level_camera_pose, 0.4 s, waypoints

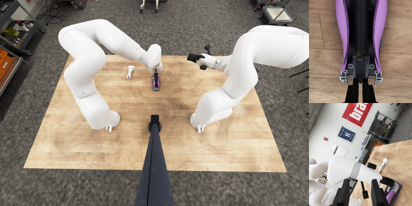R 260 559 560, -96 -5 29, 8 90 44, 33. L 12 730 554, 3 99 10, -100 3 -3, 6. Camera 782, 0 93 36, 100 0 0
R565640390404495529508590544033 L503683389503599510400503497006

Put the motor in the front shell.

L503684389503600502400503496000
